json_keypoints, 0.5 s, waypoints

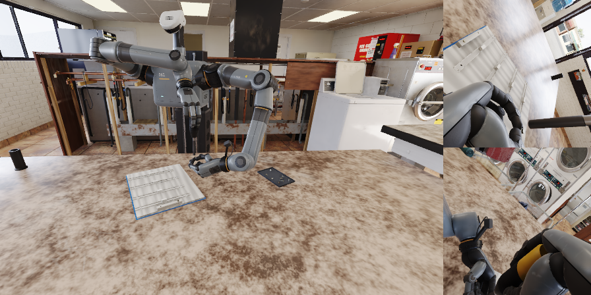R 413 221 1023, 3 3 -100, 82 57 4, 27, tips 17 27 123, 26 70 124, 6 70 123, -14 42 56. L 410 218 858, -59 -81 1, -71 52 48, 0, tips 17 -39 107, 24 -51 109, 6 -44 70, -13 -41 62. Base. Camera 1150 526 1245, -90 -23 -38, -26 97 2
{"right": {"points": [409.1, 217.9, 1143.1, 393.5, 208.2, 1022.2, 431.8, 234.7, 1024.1], "thumb": [17.2, 27.0, 123.0], "index": [25.6, 70.2, 124.3], "middle": [5.6, 70.1, 123.5], "ring": [-13.5, 42.4, 56.4]}, "left": {"points": [480.5, 314.9, 857.1, 402.9, 222.9, 862.8, 417.0, 212.6, 853.1], "thumb": [17.2, -39.1, 107.0], "index": [24.3, -50.8, 109.1], "middle": [5.6, -43.8, 70.0], "ring": [-13.3, -41.4, 62.0]}, "base": [0.0, 0.0, 0.000]}

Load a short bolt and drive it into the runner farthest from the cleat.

{"right": {"points": [408.9, 216.9, 1143.5, 399.7, 211.6, 1023.0, 425.4, 229.4, 1024.3], "thumb": [20.7, 60.9, 109.0], "index": [25.7, 53.3, 120.3], "middle": [4.6, 52.4, 115.8], "ring": [-13.4, 42.5, 56.3]}, "left": {"points": [480.6, 315.0, 856.8, 403.0, 223.1, 862.4, 417.1, 212.8, 852.8], "thumb": [17.5, -39.9, 107.2], "index": [24.3, -49.2, 108.1], "middle": [5.6, -43.8, 69.9], "ring": [-13.2, -40.4, 62.8]}, "base": [0.0, 0.0, 0.001]}
